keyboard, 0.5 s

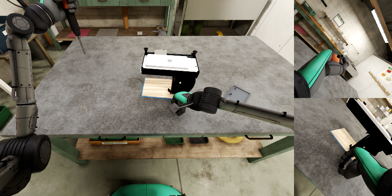R 141 476 322, 0 100 0, -27 0 96, 17, tips 16 30 124, 24 62 125, 6 63 125, -10 41 63, -21 40 57. L -212 90 528, 88 -9 47, 48 11 -87, 0, tips 36 -63 103, 20 -36 70, 6 -35 69, -9 -32 63, -22 -32 59. Base. Camera 530, 0 77 64, 100 0 0

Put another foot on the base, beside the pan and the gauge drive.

R> a21 r18 w6 q3 x15 L> middle -1 0 0
